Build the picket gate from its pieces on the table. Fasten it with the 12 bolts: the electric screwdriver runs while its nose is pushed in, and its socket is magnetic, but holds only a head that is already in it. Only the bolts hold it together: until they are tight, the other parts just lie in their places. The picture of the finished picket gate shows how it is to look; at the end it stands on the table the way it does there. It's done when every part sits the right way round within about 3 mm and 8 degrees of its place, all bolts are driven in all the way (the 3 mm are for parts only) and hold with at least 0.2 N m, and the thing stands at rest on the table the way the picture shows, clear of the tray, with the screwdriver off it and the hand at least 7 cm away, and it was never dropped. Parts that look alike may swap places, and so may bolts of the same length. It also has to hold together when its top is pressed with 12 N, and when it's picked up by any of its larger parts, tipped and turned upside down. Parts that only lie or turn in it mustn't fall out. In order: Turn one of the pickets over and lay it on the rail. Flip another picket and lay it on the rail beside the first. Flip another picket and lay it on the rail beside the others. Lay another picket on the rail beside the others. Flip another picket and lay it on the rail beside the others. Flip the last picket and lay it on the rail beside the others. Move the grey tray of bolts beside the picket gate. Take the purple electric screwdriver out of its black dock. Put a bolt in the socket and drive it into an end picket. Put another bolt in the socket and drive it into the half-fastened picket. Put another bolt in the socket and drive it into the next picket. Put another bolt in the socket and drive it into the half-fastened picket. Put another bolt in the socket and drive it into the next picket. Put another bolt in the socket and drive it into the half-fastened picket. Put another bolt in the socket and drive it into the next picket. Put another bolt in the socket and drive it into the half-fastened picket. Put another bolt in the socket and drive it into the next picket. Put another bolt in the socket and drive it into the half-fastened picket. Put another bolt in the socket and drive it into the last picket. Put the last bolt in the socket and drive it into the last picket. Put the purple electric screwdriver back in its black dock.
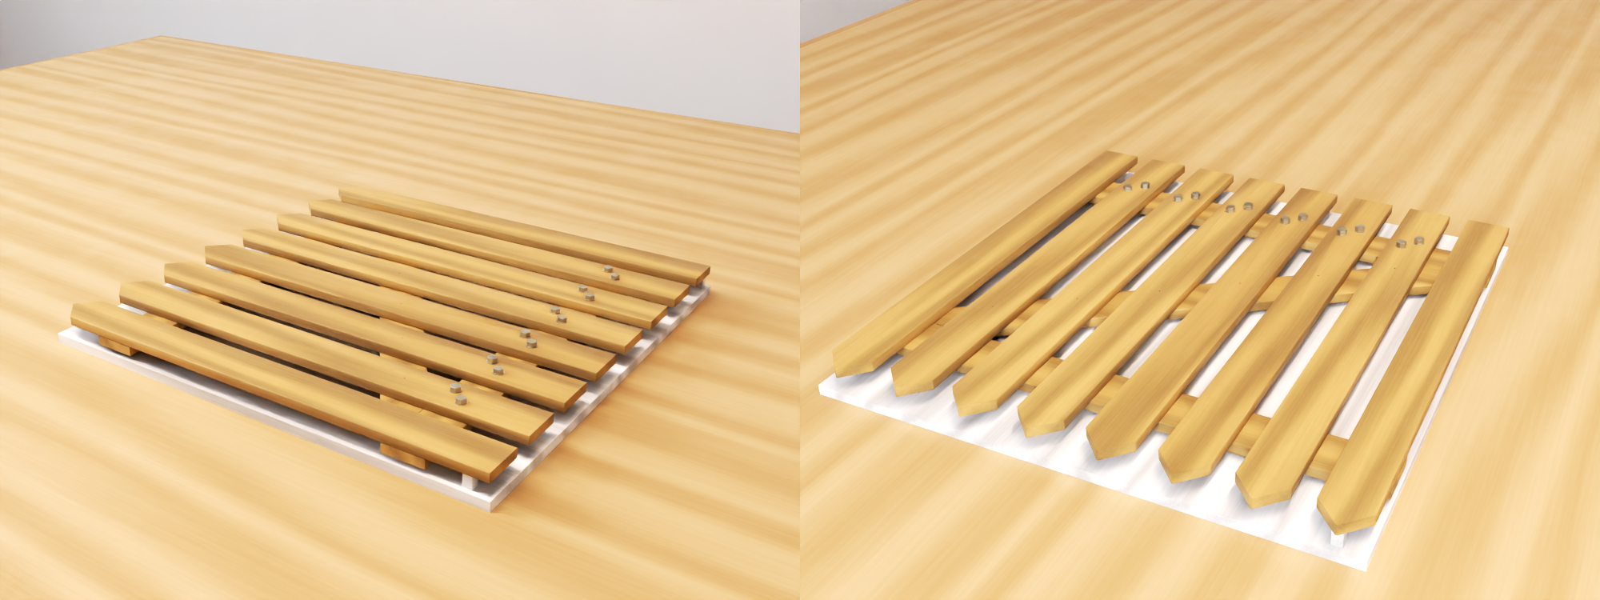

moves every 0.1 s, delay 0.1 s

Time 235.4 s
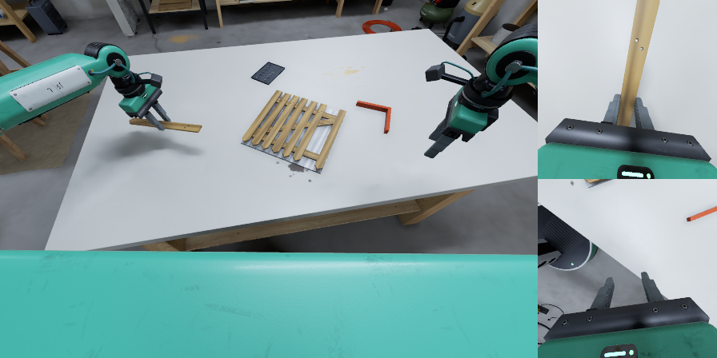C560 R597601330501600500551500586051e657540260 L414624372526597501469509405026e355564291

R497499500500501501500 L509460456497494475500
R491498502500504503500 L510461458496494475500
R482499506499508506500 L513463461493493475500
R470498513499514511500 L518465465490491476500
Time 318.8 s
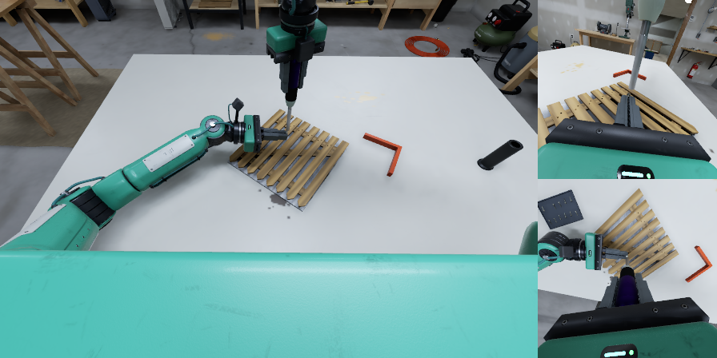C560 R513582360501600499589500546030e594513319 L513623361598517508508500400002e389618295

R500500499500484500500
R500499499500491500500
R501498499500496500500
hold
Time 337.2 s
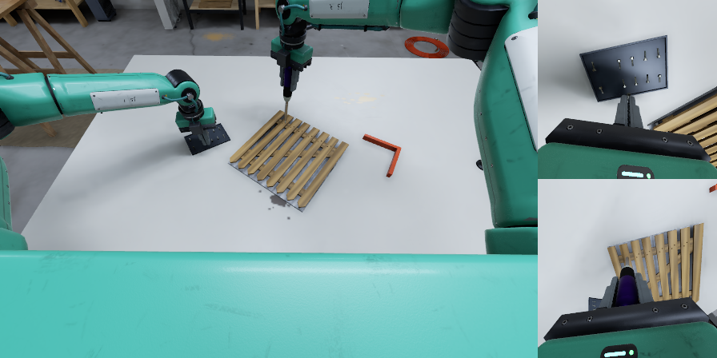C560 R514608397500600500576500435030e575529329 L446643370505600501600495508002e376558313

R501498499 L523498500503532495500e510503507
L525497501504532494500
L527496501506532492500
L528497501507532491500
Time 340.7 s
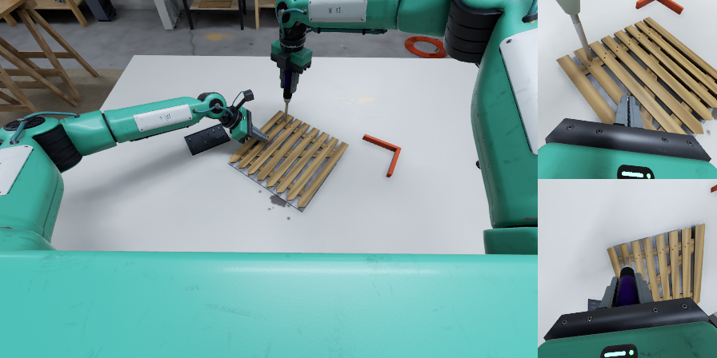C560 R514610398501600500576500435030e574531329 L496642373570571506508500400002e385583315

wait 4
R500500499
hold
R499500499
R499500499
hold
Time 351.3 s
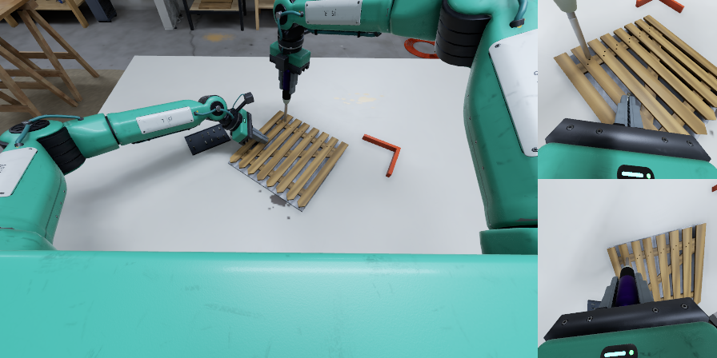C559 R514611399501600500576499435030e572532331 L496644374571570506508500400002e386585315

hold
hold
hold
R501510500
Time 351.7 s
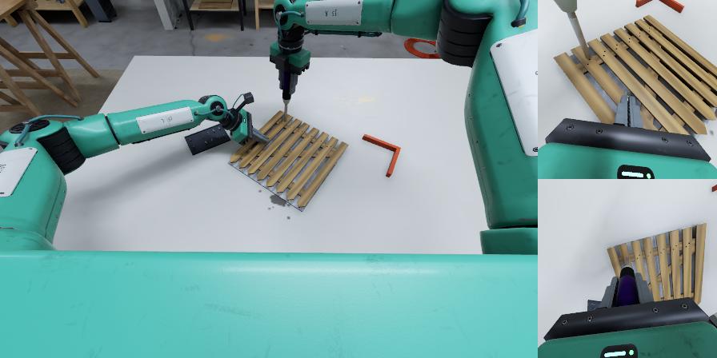C559 R514611399501600500576499435030e573532331 L496644374571570506508500400002e386585315

hold
hold
hold
R500510500
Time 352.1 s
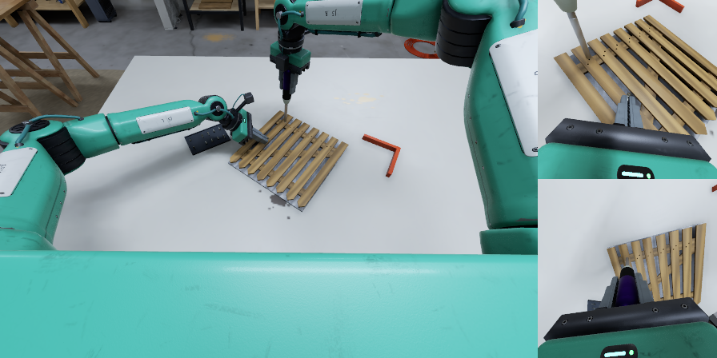C559 R514611399501600500576499435030e572532331 L496644374571570506508500400002e386585315

hold
hold
hold
hold
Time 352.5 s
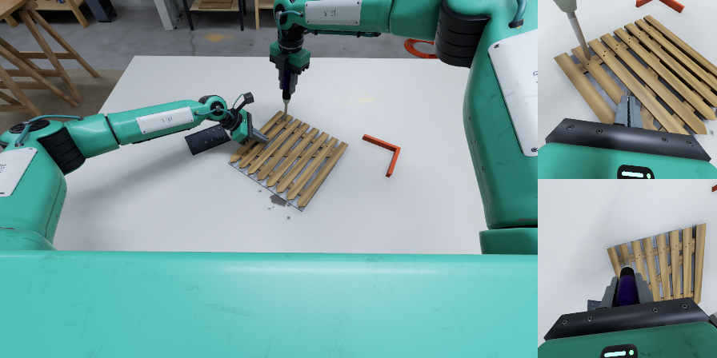C559 R514611399501600500576499435030e572533331 L496644374571570506508500400002e386585315

hold
hold
R501511499
hold
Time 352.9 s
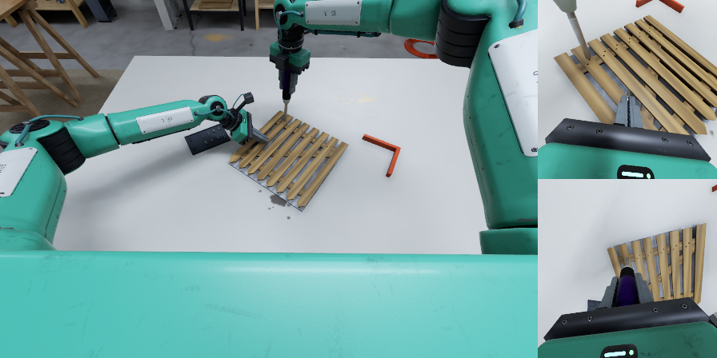C559 R514611399501600500576499435030e572533331 L496644374571571506508500400002e386585315

hold
hold
hold
hold
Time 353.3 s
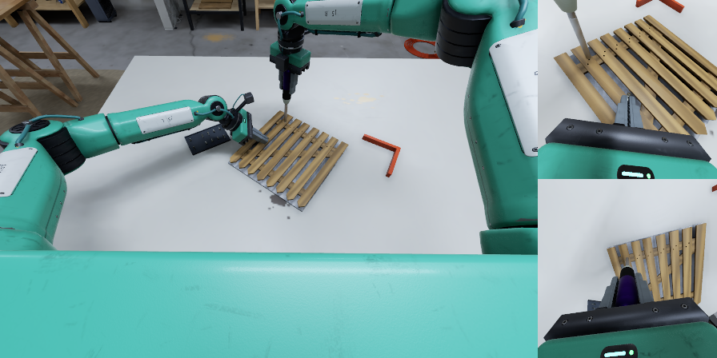C559 R514611399501600500576499435030e572532331 L496644374571571506508500400002e386585315

hold
hold
hold
hold
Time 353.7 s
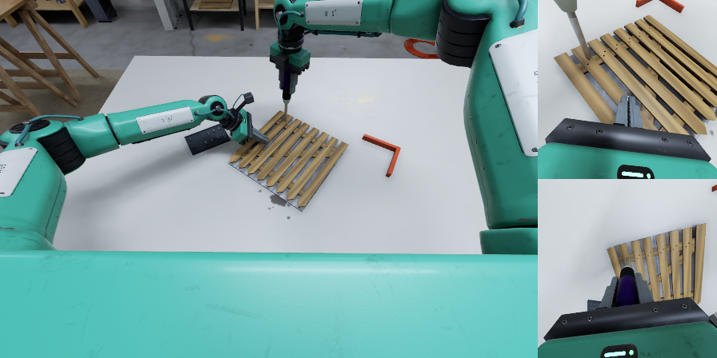C559 R514611399501600500576499435030e572532331 L496644374571571506508500400002e386585315

hold
R501510500 L500502499
R501509500 L500500500
R501508500 L500497500
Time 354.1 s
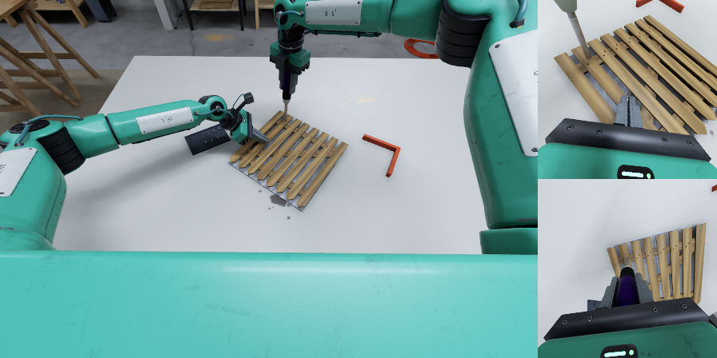C559 R514611399501600499576499435030e572532331 L496644374571570506508500400002e386585315

R501505499 L501494500
R501503499 L501493499
R501500499 L500494499
R501498499
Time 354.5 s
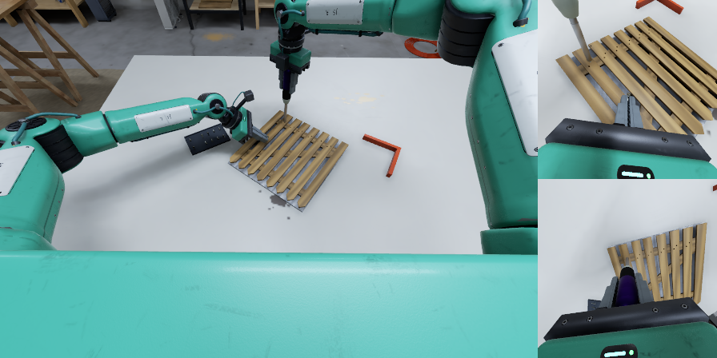C560 R514611398500600499576499435030e573532330 L496642374570571506508500400002e386583315

R501497499
R501496499
R501494499
R501490499
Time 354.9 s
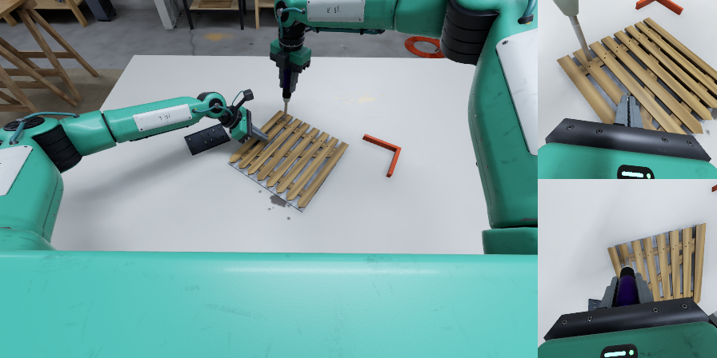C560 R514609398501600500576500435030e573531329 L496642373570571506508500400002e385583314

R501488498
R501487499
R500488499
R500490499
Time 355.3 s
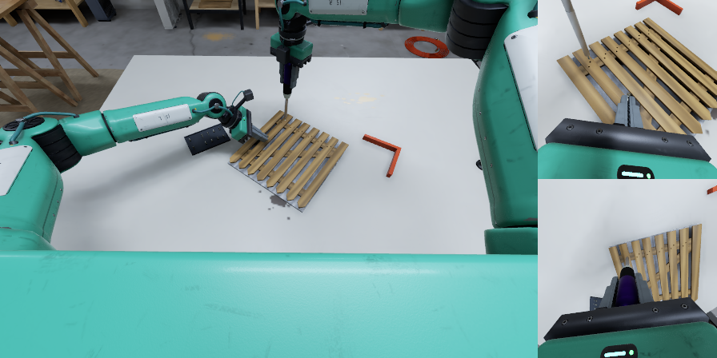C560 R514605398501600500576500435030e574529329 L496642373570571506508500400002e385583314

R500493498
hold
hold
hold
hold
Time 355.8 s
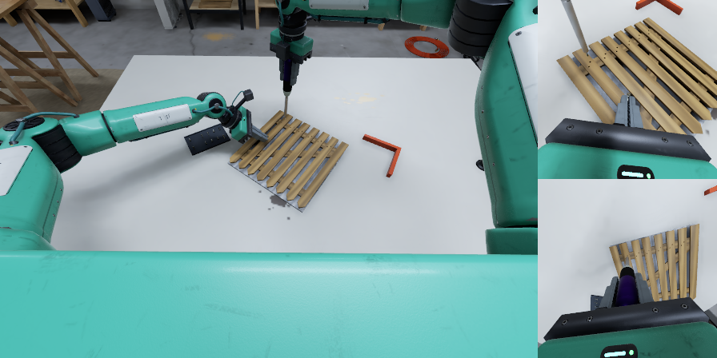C560 R514603398501600500576500435030e574528329 L496642373570571506508500400002e385583314

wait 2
R501497498
R501495497
R501494496
R501495496
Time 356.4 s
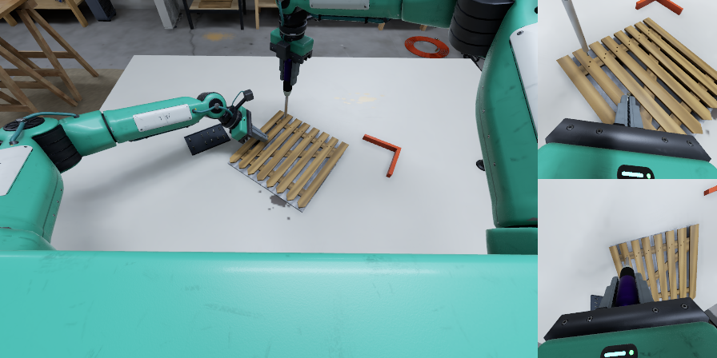C560 R514603398501600500576500435030e574527328 L496642373570571506508500400002e385583314

hold
R501499499
hold
hold
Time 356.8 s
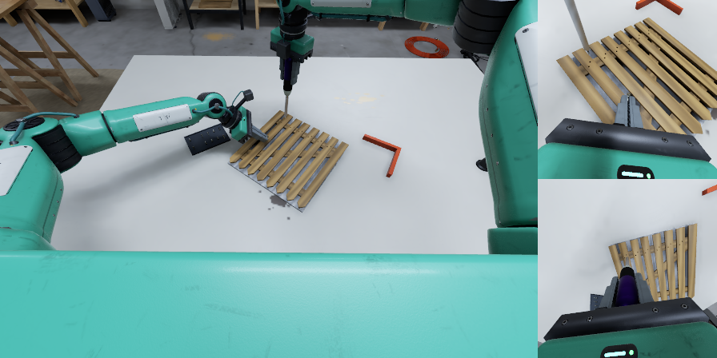C560 R514602397501600500576500435030e575527328 L496642373570571506508500400002e385583314

hold
R501498498
hold
hold
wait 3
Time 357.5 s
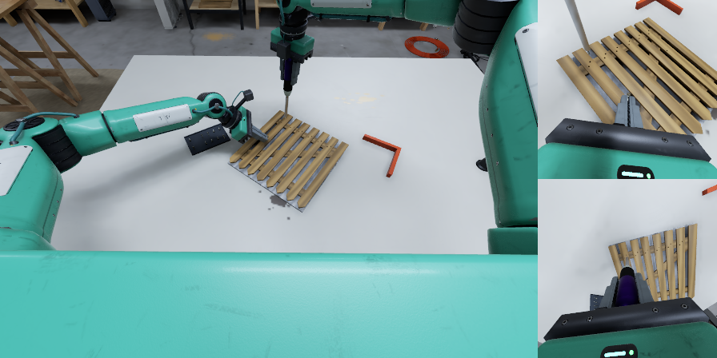C560 R514602397501600500576500435030e575527328 L496642373570571506508500400002e385583314

hold
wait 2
R501501500
R501505501
R501509502
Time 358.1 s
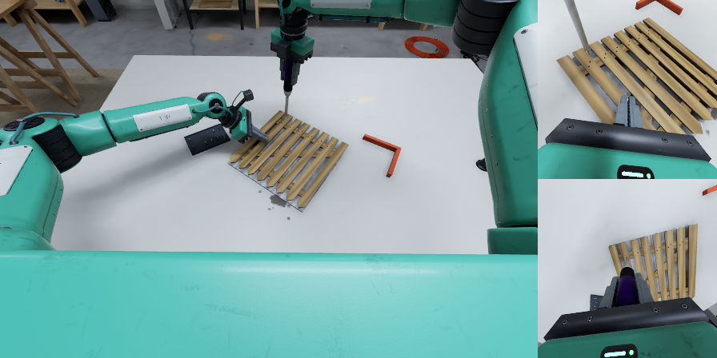C560 R514603397501600500576500435030e575527328 L496642373570571506508500400002e385583314

R501511502
R501510501
R501507500
R501503499
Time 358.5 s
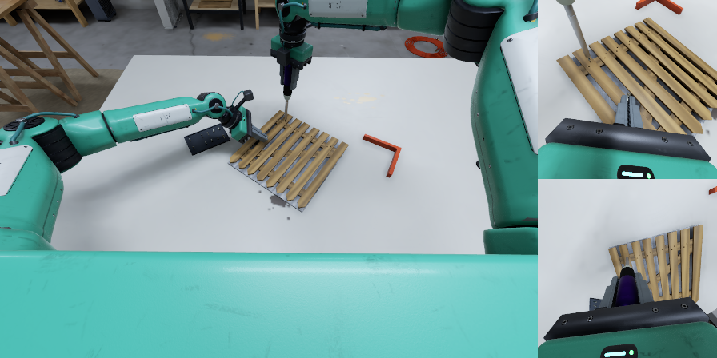C560 R514608399501600500576500435030e574530329 L496642373570571506508500400002e385583314

hold
R501501499
hold
hold
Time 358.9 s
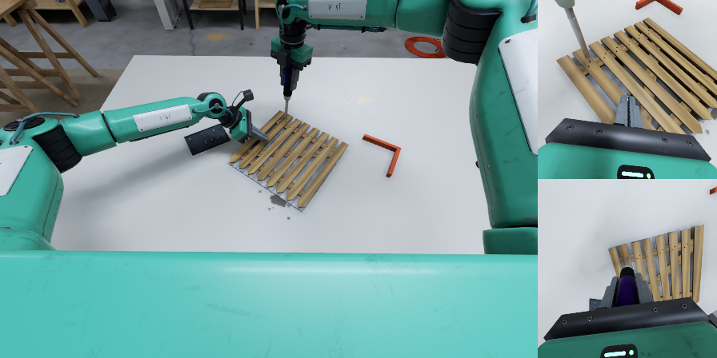C560 R515608399500600500576500435030e574531330 L496642373570571506508500400002e385583315

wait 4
R500500499
R500498499
R500498498
R499497497
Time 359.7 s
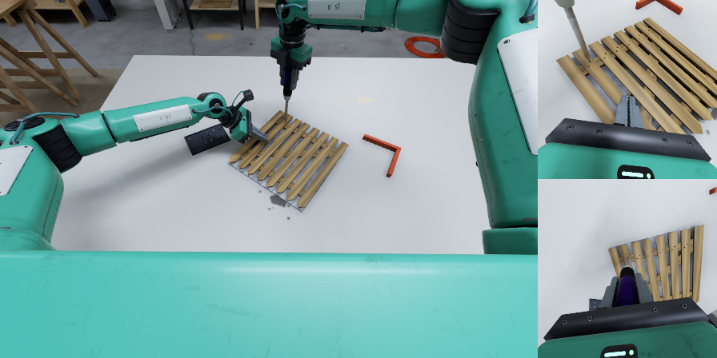C560 R514608399501600500576499435030e573531330 L496642373570571506508500400002e385583314

R499498497
R500499498
R500500498
R501500498
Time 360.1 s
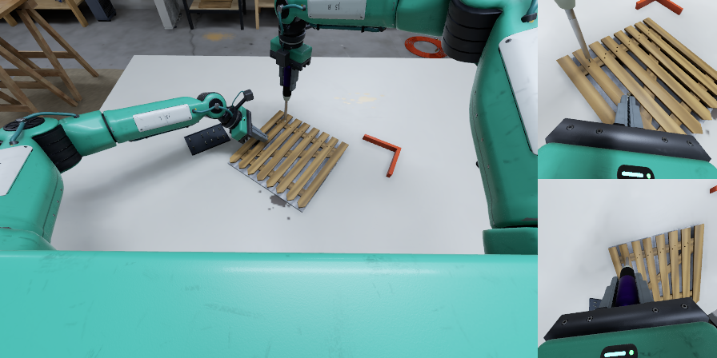C560 R514608398501600500576500435030e574531329 L496642373570571506508500400002e385583314

hold
hold
hold
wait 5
R501500498
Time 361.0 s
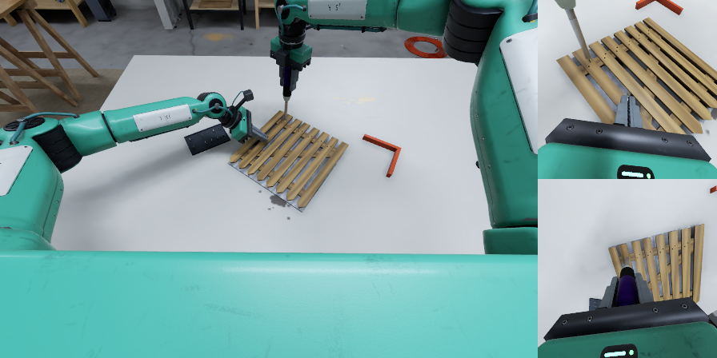C560 R514608398500600501576500435030e574531329 L496642373570571506508500400002e385583314

R502500498
hold
R502500498
hold
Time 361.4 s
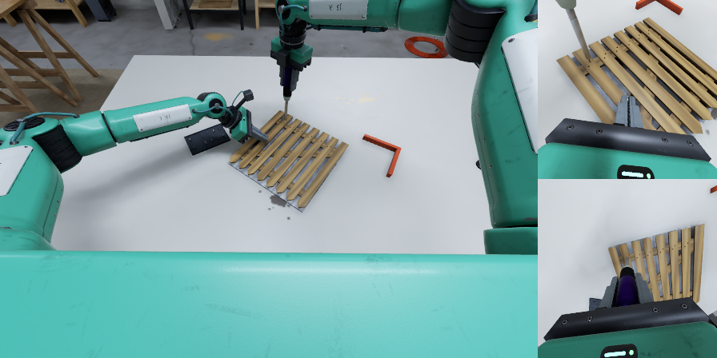C560 R514608398500600501576500435030e574530329 L496642373570571506508500400002e385583314

R502500498
hold
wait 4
R501500499
hold
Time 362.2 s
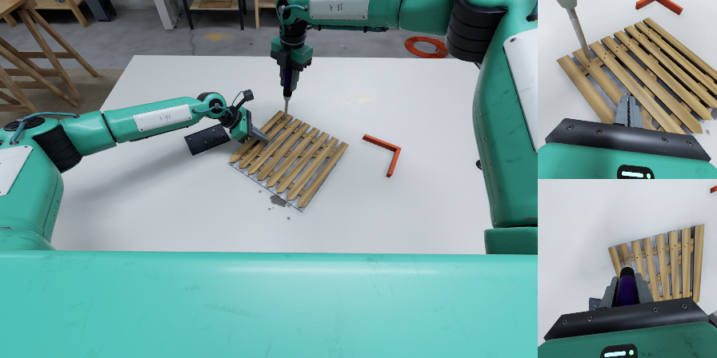C560 R514608398500600501576501435030e575530329 L496642373570571506508500400002e385583314

R501499500
R501499500
R501499501
hold
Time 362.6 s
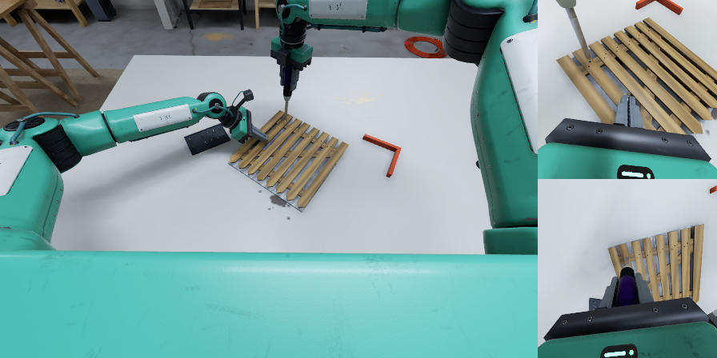C560 R514608398500600500576500435030e574531329 L496642373570571506508500400002e385583314

hold
hold
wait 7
R500499499
R499499499
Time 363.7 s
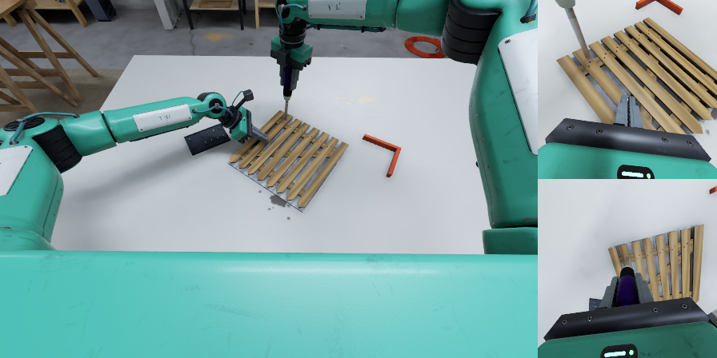C560 R514608399501600500576500435030e574531330 L496642373570571506508500400002e385583314

R498499499
hold
R499499498
hold
